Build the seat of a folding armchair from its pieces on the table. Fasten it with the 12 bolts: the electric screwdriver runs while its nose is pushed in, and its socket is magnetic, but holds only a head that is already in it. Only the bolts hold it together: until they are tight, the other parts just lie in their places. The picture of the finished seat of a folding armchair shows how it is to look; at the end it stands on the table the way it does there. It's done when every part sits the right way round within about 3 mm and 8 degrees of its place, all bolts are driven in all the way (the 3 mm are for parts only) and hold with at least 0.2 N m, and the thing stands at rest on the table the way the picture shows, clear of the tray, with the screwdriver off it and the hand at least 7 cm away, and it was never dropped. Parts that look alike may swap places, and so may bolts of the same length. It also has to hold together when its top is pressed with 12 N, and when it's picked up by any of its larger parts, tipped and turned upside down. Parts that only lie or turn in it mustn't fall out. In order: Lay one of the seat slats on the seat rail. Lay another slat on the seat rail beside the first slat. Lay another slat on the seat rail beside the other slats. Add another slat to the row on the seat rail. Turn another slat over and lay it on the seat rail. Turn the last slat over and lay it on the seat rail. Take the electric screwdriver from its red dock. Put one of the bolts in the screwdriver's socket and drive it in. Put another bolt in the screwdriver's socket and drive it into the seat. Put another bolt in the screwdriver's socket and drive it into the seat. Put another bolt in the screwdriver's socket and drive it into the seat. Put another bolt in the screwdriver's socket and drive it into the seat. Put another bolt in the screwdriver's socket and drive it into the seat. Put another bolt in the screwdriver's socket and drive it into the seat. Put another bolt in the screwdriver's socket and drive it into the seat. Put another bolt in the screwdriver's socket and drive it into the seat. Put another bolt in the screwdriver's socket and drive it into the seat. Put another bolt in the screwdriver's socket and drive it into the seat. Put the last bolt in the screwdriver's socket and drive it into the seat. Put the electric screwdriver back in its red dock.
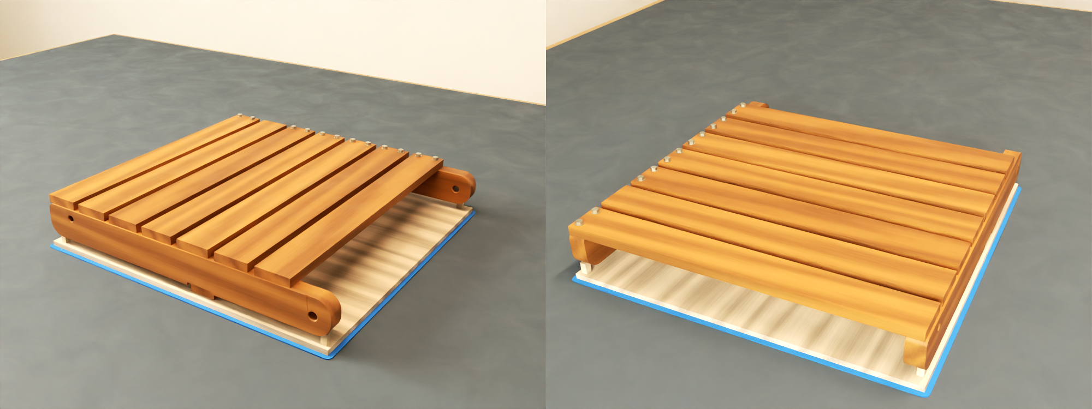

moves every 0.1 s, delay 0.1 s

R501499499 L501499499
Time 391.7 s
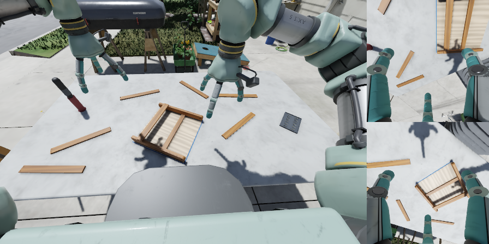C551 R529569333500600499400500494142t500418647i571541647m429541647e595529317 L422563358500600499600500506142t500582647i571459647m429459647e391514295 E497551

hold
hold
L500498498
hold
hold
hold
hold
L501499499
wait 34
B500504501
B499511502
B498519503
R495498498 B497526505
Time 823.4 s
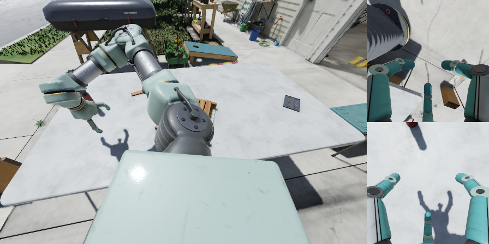C550 R394613353482591536598521494126t500429647i562535647m438536647e459537366 L389576158500600500467500406060t500538639i533481640m468481639e439526107 E415550

R519500555503516510500
R519500553503516510500t500495500i505503500m495503500e534510513
R520501551503515510500t500496500m496502500
R521500551502515510500t500496500i504502500m496502500
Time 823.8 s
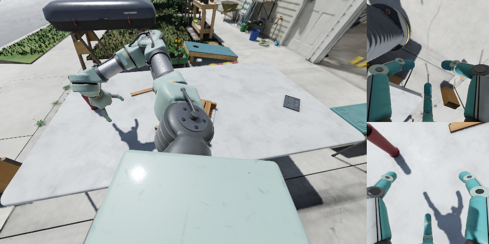C550 R401614374479588543591534475140t500422647i568539647m432539647e474542372 L389577158500600500467500406060t500538639i533481640m468481639e438527107 E415550

R521501551502515511500
R520499552502515512500
R519500553502514511500
R518499554502514512500
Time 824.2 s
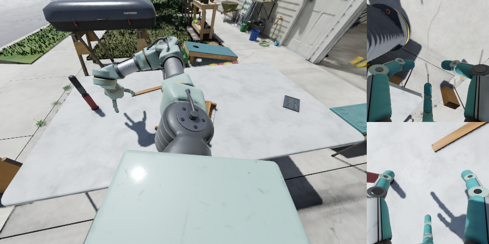C550 R408615394476583550578547459142t500419647i571541647m429541647e488547376 L389577158500600500467500406060t500538639i533481640m468481639e438527106 E415550

R517500554502514512500
R518500554502514512500
R519500554501514512500t500499500
R520499554501513513500
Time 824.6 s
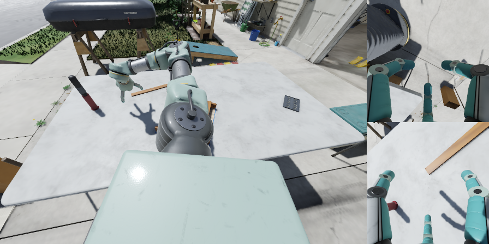C550 R413616412474579555564557448142t500419647i571540647m429541647e497551376 L389577158500600500467500406060t500538639i533481640m468481639e438527106 E415550

R518499554501513514500
R517501552501513514500
R513504548501512512500i500501500
R507509543501508509500
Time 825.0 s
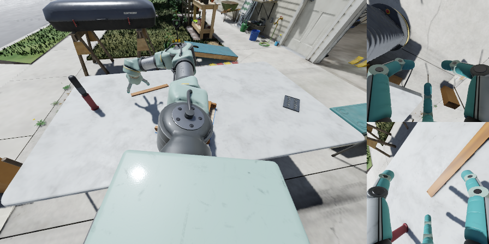C550 R420617436470573561540568438142t500418647i571540647m429541647e501552376 L389577158500600500467500406060t500538639i533481640m468481639e438527106 E415550

R500514536501505505500
R494517529
R490516521
R492512515
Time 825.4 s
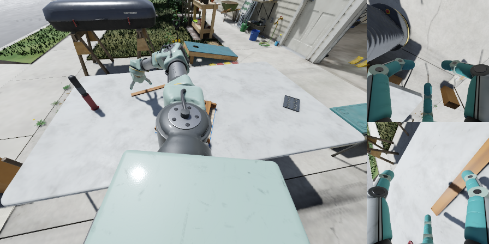C550 R419623450470571563532570436142t500418647i571541647m429541647e493553376 L389577158500600500467500406060t500538639i533481640m468481639e438527106 E415550

R496506509
hold
R501499500
hold
